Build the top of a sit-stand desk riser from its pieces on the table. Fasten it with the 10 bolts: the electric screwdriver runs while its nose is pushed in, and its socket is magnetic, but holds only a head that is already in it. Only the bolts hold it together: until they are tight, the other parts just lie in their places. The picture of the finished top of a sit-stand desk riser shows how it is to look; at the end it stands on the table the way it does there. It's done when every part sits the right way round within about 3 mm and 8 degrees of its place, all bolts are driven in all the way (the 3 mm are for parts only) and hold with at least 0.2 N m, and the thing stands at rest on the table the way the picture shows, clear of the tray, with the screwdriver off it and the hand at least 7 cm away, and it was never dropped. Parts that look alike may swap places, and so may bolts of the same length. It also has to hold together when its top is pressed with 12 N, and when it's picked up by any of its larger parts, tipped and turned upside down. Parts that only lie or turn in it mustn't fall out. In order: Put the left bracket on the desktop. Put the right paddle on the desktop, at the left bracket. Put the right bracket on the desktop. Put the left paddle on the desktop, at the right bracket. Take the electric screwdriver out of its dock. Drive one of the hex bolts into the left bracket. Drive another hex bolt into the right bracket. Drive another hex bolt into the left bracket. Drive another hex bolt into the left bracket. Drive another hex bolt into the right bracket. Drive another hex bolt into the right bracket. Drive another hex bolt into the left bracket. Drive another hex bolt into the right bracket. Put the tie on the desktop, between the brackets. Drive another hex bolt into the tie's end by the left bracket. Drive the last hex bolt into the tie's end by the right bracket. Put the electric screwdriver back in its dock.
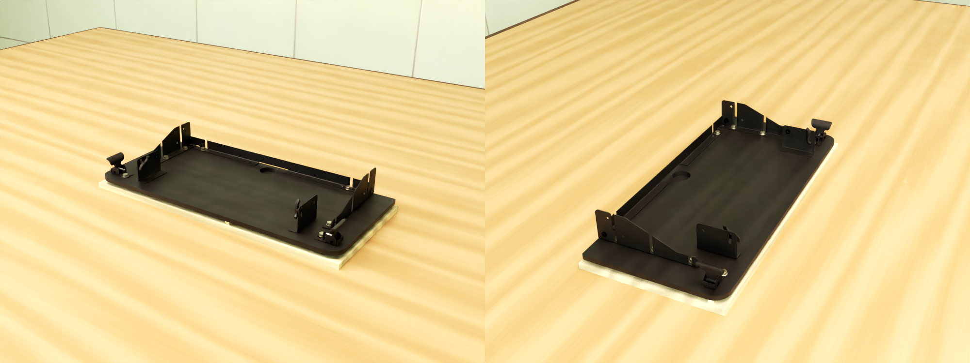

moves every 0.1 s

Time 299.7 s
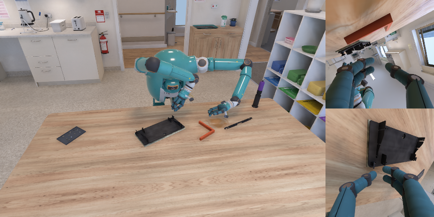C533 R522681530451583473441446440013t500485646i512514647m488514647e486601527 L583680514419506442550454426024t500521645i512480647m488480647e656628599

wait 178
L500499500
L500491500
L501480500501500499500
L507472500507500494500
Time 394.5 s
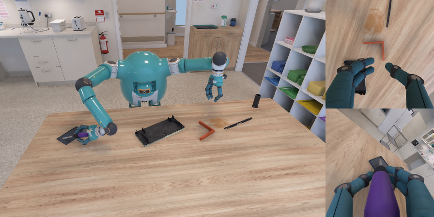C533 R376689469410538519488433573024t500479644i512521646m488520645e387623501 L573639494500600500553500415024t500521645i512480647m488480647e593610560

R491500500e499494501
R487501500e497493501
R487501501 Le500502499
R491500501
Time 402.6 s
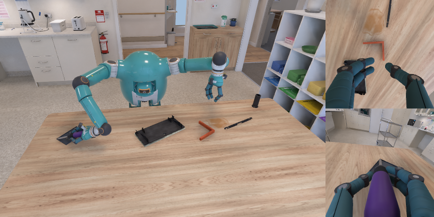C533 R367690470410538520512479597024t500480644i512521646m488520645e382621503 L573639494500600500553500415024t500521645i512480647m488480647e593610560

R499500501478509504500
R499500501479509504500
R499500501479509505500
R499500501478509505500e500499500
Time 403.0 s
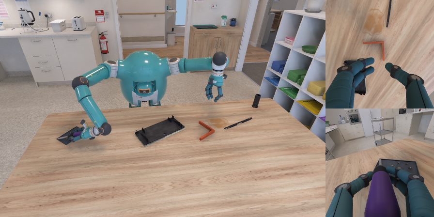C533 R367691470410538519525512596024t500480644i512521646m488520645e381622503 L573639494500600500553500415024t500521645i512480647m488480647e593610560

R499500501478509505500
R499500501478509504500
R499501501480508504500
R499500501484507504500
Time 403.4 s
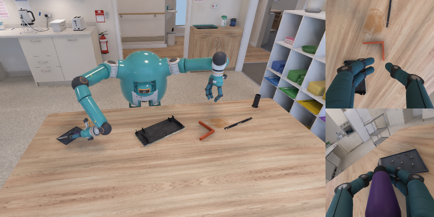C533 R367691470409538518535542584024t500480644i512522646m488520645e381622503 L573639494500600500553500415024t500521645i512480647m488480647e593610560

R499500501491504502500
R499500501
hold
hold
R500500501
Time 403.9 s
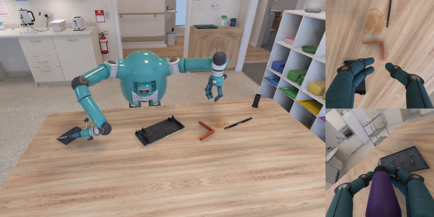C533 R367691471409538519536546581024t500480644i512522646m488520645e381622503 L573639494500600500553500415024t500521645i512480647m488480647e593610560

hold
hold
R500499500
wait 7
R501499500
R503498500
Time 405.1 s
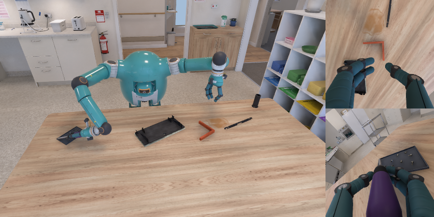C533 R367691471409538519536546581024t500480644i512522646m488521646e381622503 L573639494500600500553500415024t500521645i512480647m488480647e593610560

R507497499
R512495497
R515495496e513497496
R515495495
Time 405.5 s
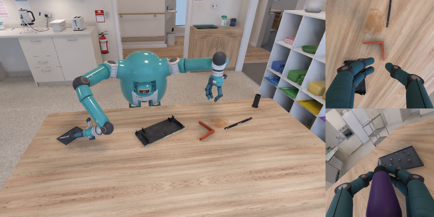C533 R372689470409538519536546581024t500480644i512522646m488521646e384622502 L573639494500600500553500415024t500521645i512480647m488480647e593610560

R512496496e513496497
R509497497
R505499499e508496498
R502500500 Le500500500
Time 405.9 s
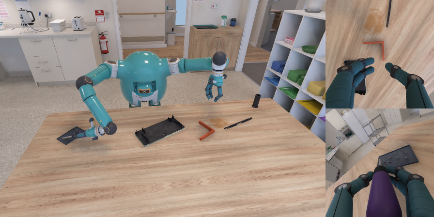C533 R375689468409538519536546581024t500480644i512522646m488521646e389620501 L573639494500600500553500415024t500521645i512480647m488480647e593611560

hold
hold
hold
hold
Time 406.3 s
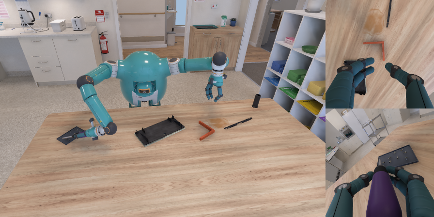C533 R376688468409538519536546581024t500480644i512522646m488521646e390619501 L573639495500600500553500415024t500521645i512480647m488480647e593610560

hold
hold
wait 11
Rm500478491
hold
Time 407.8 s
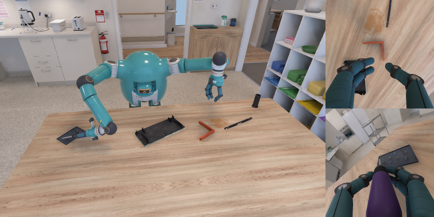C533 R376688468409538519536546581024t500480644i512522646m488521645e390619501 L573639494500600500553500415024t500521645i512480647m488480647e593610560

hold
hold
hold
hold
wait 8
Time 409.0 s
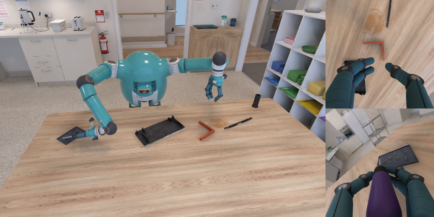C533 R376688468409538519536546581024t500480644i512522646m488521645e390619501 L573639494500600500553500415024t500521645i512480647m488480647e593610560

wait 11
Rt500527487
hold
hold
hold
hold
hold
hold
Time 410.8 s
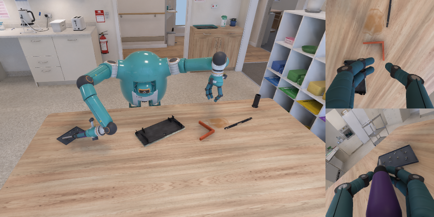C533 R376688468409538519536546581024t500480644i512522646m488521645e390619501 L573639494500600500553500415024t500521645i512480647m488480647e593610560

hold
hold
hold
hold
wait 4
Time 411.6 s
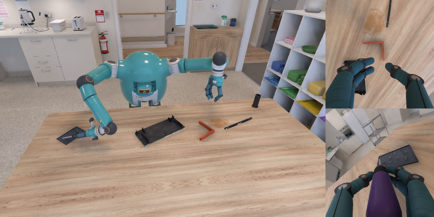C533 R376688468409538519536546581024t500480644i512522646m488521645e390619501 L573639494500600500553500415024t500521645i512480647m488480647e593610560

hold
hold
hold
hold
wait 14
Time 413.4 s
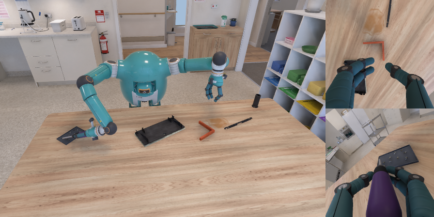C533 R376688468409538519536546581024t500480644i512522646m488521645e390619501 L573639494500600500553500415024t500521645i512480647m488480647e593610560

hold
hold
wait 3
R500495500
R501484500
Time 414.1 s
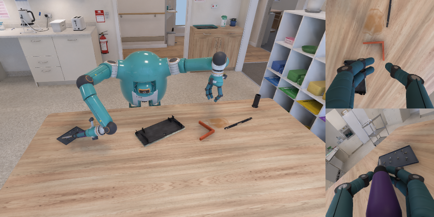C533 R376687468409538519536546581024t500480644i512522646m488521646e389619501 L573639494500600500553500415024t500521645i512480647m488480647e593610560

R506473502499499498500
R519467507499495496500e497469507
R531468512499491493500e502464508 Le500500500
R540474515499488491500
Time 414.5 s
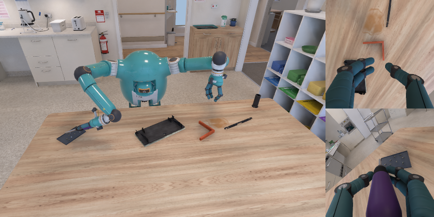C533 R385675472411545509532545584024t500480644i512522646m488521645e388607504 L573639495500600500553500415024t500521645i512480647m488480647e593609561

R543482518500486490500e508469509
R544480518500484488500e509465511
R542482520501483487500
R539483519502482486500
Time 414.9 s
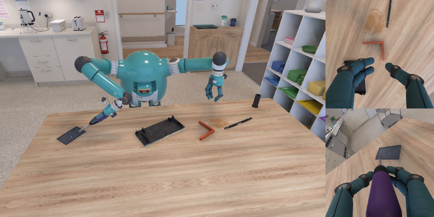C533 R404667479421560488517540590024t500480644i512522646m488521646e390594508 L573639495500600500553500415024t500521645i512480647m488480647e593610560

R536483517503481486500
R534483516504480486500e490481514
R532484514506479485500
R530485511507479485500
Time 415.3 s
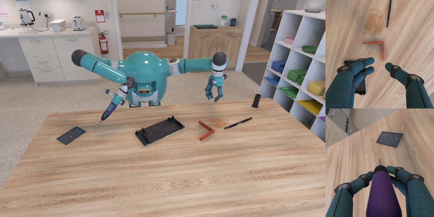C533 R419661486442577472496532595024t500480644i512522646m488521645e386587513 L573639494500600500553500415024t500521645i512480647m488480647e593611560

R529485507508479486500
R529486504510478487500
R530486502511478487500
R530488499511478488500
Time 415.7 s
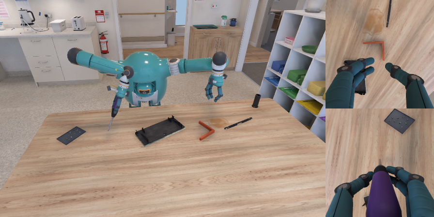C533 R432655487469590469470521593024t500480644i512522646m488521645e379585517 L573639494500600500553500415024t500521645i512480647m488480647e593611560

R530490496512478489500
R532491493513479490500
R535492491513480492500
R538493490512481493500
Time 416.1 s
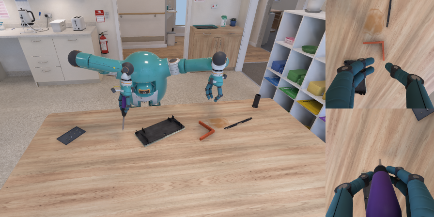C533 R447652484489598481445510583024t500480644i512522646m488521645e380588515 L573639494500600500553500415024t500521645i512480647m488480647e593611560

R540495489512482494500e526506487
R542497489511483495500
R543500489510484496500
R543508490509486498500
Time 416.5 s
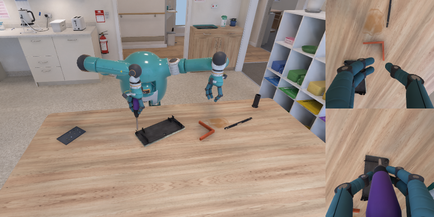C533 R465652480499600496426501568024t500480644i512522646m488520645e394592508 L573639494500600500553500415024t500521645i512480647m488480647e593611560

R538515491508489498500e539516488
R524522495505493499500
R509523497502497499500
R501519499500499499500
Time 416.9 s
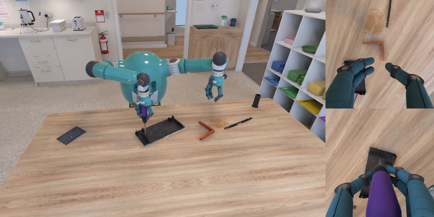C533 R474661478500600503421498561024t500480644i512522646m488520645e405599504 L573639494500600500553500415024t500521645i512480647m488480647e593611560

R499511500
R500505500
hold
hold
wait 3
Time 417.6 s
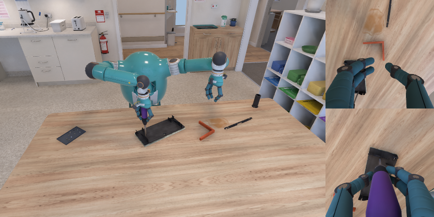C533 R474664478500600503421498561024t500480644i512522646m488520645e405601503 L573639494500600500553500415024t500521645i512480647m488480647e593611560

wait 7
Rm500478490
hold
hold
hold
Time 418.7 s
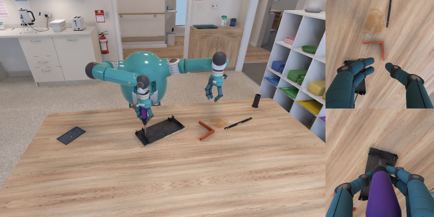C533 R474664478500600503421498561024t500480644i512522646m488520645e405601504 L573639494500600500553500415024t500521645i512480647m488480647e593611560

hold
hold
hold
hold
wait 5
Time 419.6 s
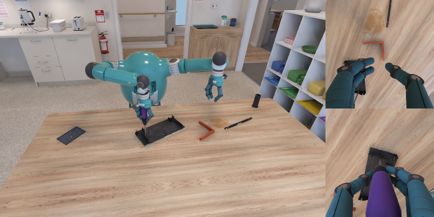C533 R474664478500600503421498561024t500480644i512522646m488520645e405601503 L573639494500600500553500415024t500521645i512480647m488480647e593611560

hold
hold
hold
hold
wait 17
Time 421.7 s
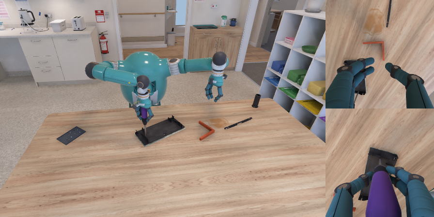C533 R474664478500600503421498561024t500480644i512522646m488520645e405601503 L573639494500600500553500415024t500521645i512480647m488480647e593611560

hold
hold
hold
hold
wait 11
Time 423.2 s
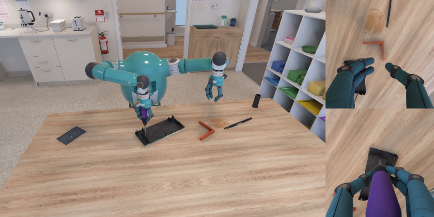C533 R474664478500600503421498561024t500480644i512522646m488520645e405601503 L573639494500600500553500415024t500521645i512480647m488480647e593611560

hold
hold
hold
hold
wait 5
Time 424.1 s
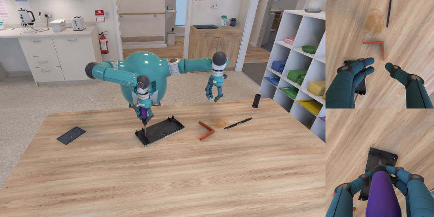C533 R474664478500600503421498561024t500480644i512522646m488520645e405601503 L573639494500600500553500415024t500521645i512480647m488480647e593611560

hold
hold
hold
hold
Rt500526487
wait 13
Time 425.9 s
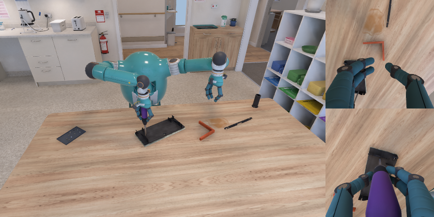C533 R474664478500600503421498561024t500480644i512522646m488520645e405601503 L573639494500600500553500415024t500521645i512480647m488480647e593611560

hold
hold
hold
hold
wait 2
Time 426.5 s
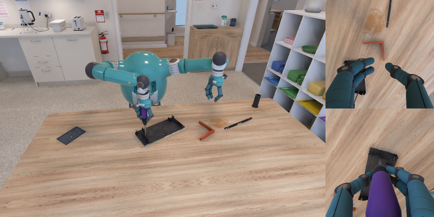C533 R474664478500600503421498561024t500480644i512522646m488520645e405601503 L573639494500600500553500415024t500521645i512480647m488480647e593611560

hold
hold
hold
hold
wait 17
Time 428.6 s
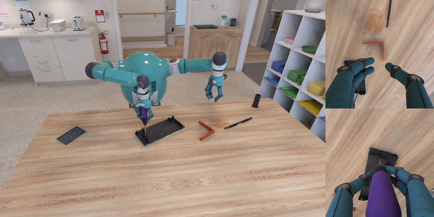C533 R474664478500600503421498561024t500480644i512522646m488520645e405601503 L573639494500600500553500415024t500521645i512480647m488480647e593611560

hold
hold
hold
hold
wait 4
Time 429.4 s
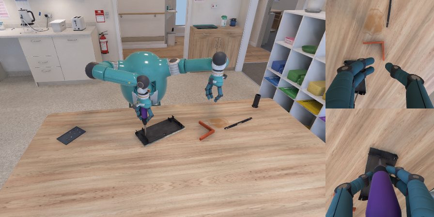C533 R474664478500600503421498561024t500480644i512522646m488520645e405601503 L573639494500600500553500415024t500521645i512480647m488480647e593611560

hold
hold
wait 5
Rt500526488
hold
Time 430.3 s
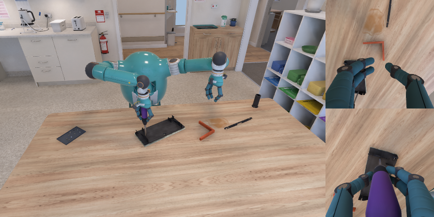C533 R474664478500600503421498561024t500480644i512522646m488520645e405601503 L573639494500600500553500415024t500521645i512480647m488480647e593611560

hold
hold
hold
hold
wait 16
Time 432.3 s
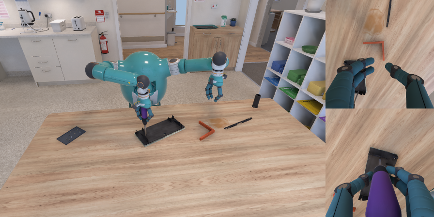C533 R474664478500600503421498561024t500480644i512522646m488520645e405601503 L573639494500600500553500415024t500521645i512480647m488480647e593611560

hold
hold
hold
hold
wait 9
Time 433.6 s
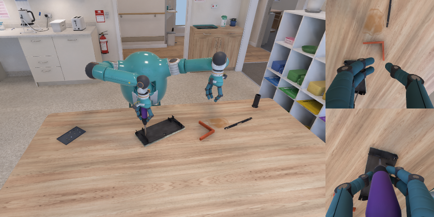C533 R474664478500600503421498561024t500480644i512522646m488520645e405601503 L573639494500600500553500415024t500521645i512480647m488480647e593611560

hold
hold
hold
hold
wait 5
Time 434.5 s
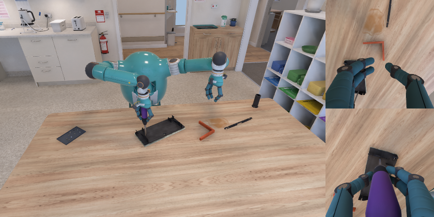C533 R474664478500600503421498561024t500480644i512522646m488520645e405601503 L573639494500600500553500415024t500521645i512480647m488480647e593611560

hold
hold
hold
hold
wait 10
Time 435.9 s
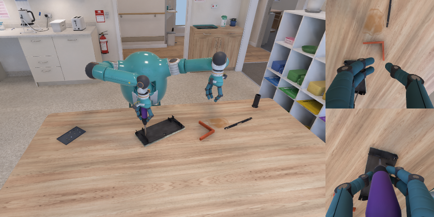C533 R474664478500600503421498561024t500480644i512522646m488520645e405601503 L573639494500600500553500415024t500521645i512480647m488480647e593611560

hold
hold
hold
hold
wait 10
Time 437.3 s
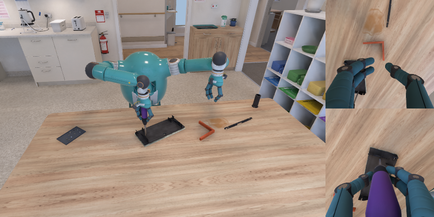C533 R474664478500600503421498561024t500480644i512522646m488520645e405601503 L573639494500600500553500415024t500521645i512480647m488480647e593611560

hold
hold
hold
hold
hold
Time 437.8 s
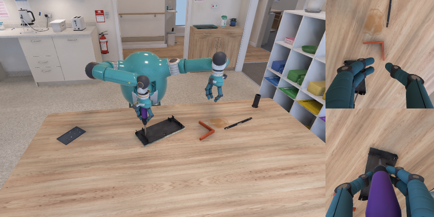C533 R474664478500600503421498561024t500480644i512522646m488520645e405601503 L573639494500600500553500415024t500521645i512480647m488480647e593611560

Rm500478491
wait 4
R499499500
R498500499
R497501499
